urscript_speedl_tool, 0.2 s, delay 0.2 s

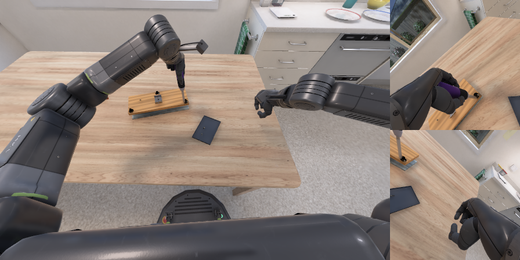R 260 417 351, 0 100 0, -6 0 100, 2, tips 18 34 107, 18 60 108, 7 43 74, -10 40 66, -21 39 60. L -61 352 481, 0 100 1, -6 1 -100, 21, tips 22 -28 123, 23 -65 125, 5 -63 125, -10 -43 56, -22 -42 51. Base. Head -3 53. Camera 559, 0 85 53, 100 0 0

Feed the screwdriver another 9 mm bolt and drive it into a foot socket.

speedl(in_tool([0.000, 0.000, 0.000, 0.00, 0.00, 0.00]), a=5) # right
rq_move(248) # right
set_thumb([0.000, 0.000, 0.000]) # right
set_index([0.000, 0.000, 0.000]) # right
set_middle([0.000, 0.000, 0.000]) # right
set_ring([0.000, 0.000, 0.000]) # right
set_little([0.000, 0.000, 0.000]) # right
speedl(in_tool([0.000, 0.000, 0.000, 0.00, 0.00, 0.00]), a=5) # left
rq_move(239) # left
set_thumb([-0.006, 0.001, -0.001]) # left
set_index([0.000, 0.000, 0.000]) # left
set_middle([-0.002, 0.003, -0.005]) # left
set_ring([0.000, 0.000, 0.000]) # left
set_little([0.000, 0.000, 0.000]) # left
set_base([0.000, 0.000, 0.00])
set_head([0.00, 0.00])
